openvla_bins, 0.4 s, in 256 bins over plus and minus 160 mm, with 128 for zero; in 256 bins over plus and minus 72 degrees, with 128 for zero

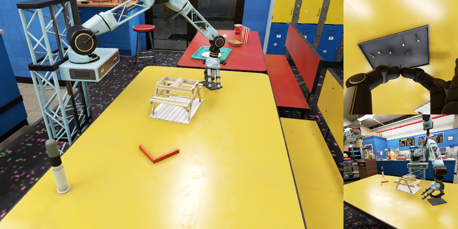R 246 -221 1803, -15 89 43, 21 45 -87, 0, tips 0 -13 158, 30 120 161, 0 10 160, -30 119 162. Base. Camera 729, -1 -87 -49

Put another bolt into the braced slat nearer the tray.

108 114 104 116 113 128 0 128 129 128 128 123 132 128 127 128 128 124 131 128 128 128
